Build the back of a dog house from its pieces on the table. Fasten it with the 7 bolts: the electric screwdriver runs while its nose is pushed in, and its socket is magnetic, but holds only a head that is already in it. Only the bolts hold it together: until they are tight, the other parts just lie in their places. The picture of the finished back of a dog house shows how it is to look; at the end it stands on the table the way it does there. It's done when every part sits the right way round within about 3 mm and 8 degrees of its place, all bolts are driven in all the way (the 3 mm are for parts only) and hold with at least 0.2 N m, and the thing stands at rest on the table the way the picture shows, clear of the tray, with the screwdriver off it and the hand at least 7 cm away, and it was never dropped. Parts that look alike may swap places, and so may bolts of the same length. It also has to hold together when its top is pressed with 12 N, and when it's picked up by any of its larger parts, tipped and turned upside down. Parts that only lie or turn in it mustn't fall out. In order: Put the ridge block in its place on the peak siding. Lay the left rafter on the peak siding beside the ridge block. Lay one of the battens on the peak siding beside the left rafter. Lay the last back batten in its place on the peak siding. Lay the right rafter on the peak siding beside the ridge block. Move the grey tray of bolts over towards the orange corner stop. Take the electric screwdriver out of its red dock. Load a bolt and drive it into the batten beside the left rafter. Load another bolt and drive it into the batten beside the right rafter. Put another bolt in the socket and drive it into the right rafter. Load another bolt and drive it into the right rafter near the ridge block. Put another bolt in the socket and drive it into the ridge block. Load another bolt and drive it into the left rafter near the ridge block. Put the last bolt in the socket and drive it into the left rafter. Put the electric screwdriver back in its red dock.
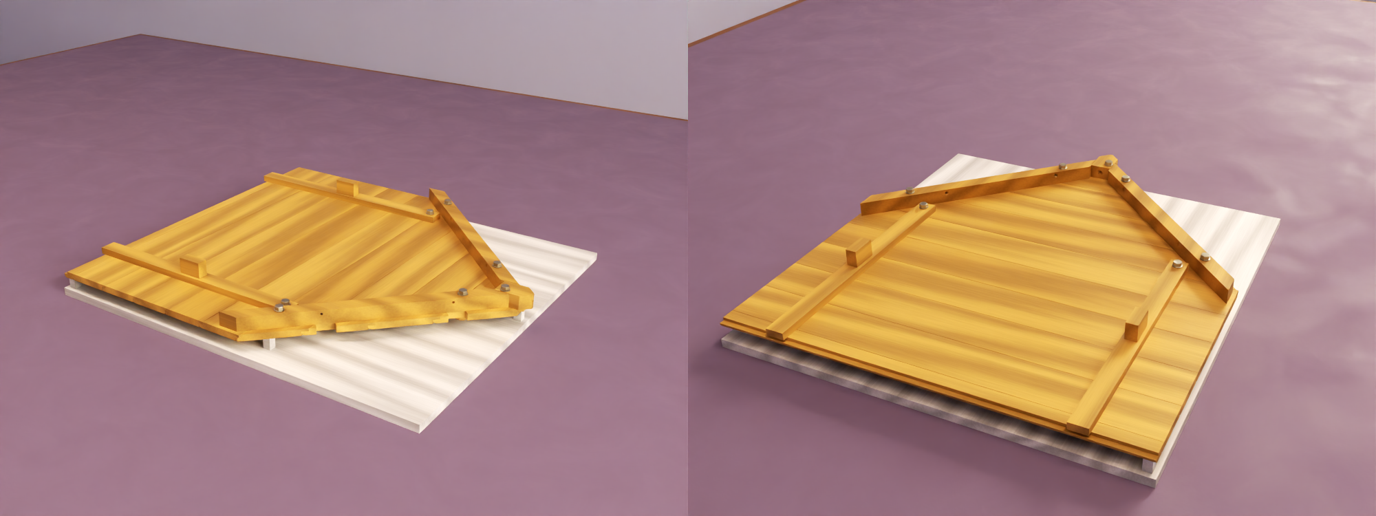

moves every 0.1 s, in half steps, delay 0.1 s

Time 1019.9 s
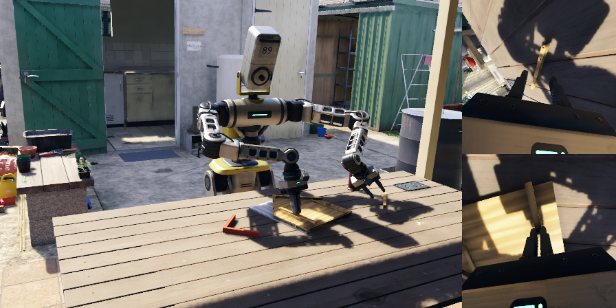C514 R564655631516597480423500436007e483593643 L661654690567572521426561527044e648584740

R496512498
R499510498
R502508499
R503506500
hold
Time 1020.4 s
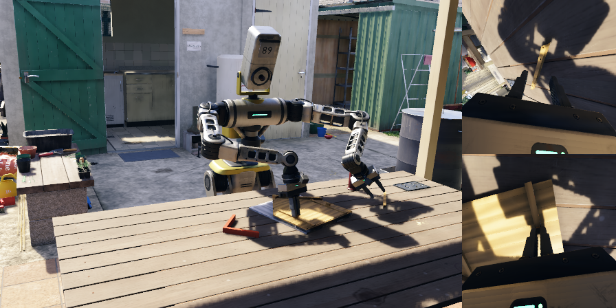C514 R563657631516597480423500436007e483594644 L661654690567572521426561527044e648584740

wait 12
R501506502
R500504503
hold
R498502504
R496504505
R500502503
R500502503
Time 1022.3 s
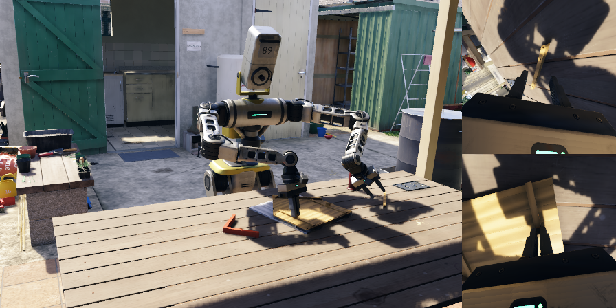C514 R563657631516597480423500436007e482594643 L661654690567572521426561527044e648584740

R498502504
hold
R497504502
hold
R497506502
R497508502
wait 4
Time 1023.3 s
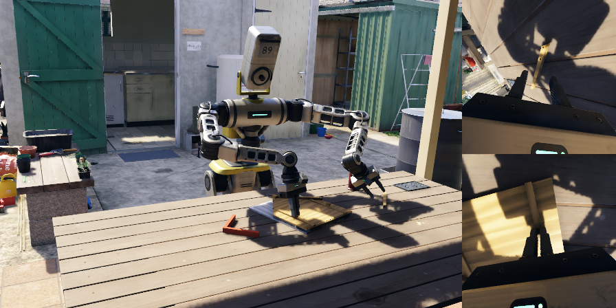C514 R563657631517597480423500436007e482595644 L661654690567572521426561527044e648584740

hold
hold
hold
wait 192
R497506502501500502515
R497506502501500502513
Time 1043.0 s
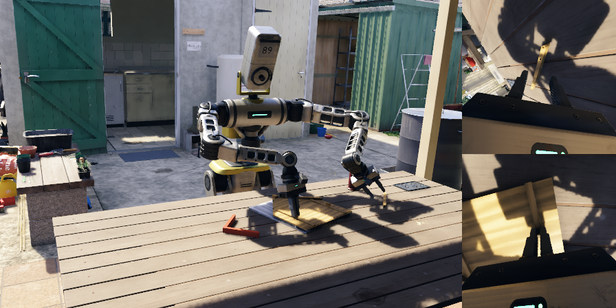C514 R563658632517596479423500436007e482595644 L661654690567572521426561527044e648584740

hold
hold
R502496499 L501500502500500503503
R503492500 L506498508503500510500
R501484502 L514496520508500519489
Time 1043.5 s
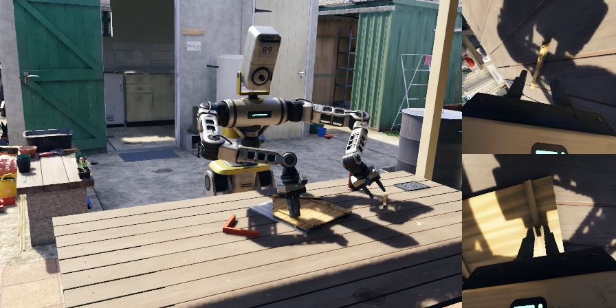C514 R563658632516597480423500436020e482595644 L662654690565573521424560527047e648584740

R500472500 L528496536513498532500
R502464499 L539500551517498544496
R502462499 L544508559518500553500
R502464499 L543518560518500553500
R500474500 L537532552517500544500
